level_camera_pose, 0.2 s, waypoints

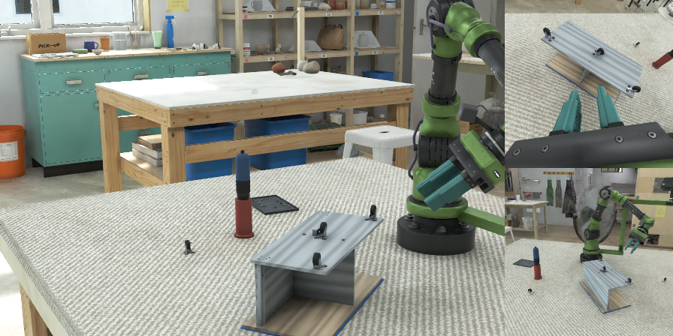R 296 331 1178, -77 63 11, -18 -38 91, 28. Camera 540, 0 23 97, 100 2 0
R574583545423563511482462591028

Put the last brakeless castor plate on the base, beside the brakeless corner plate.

R581588534427568505465456583028
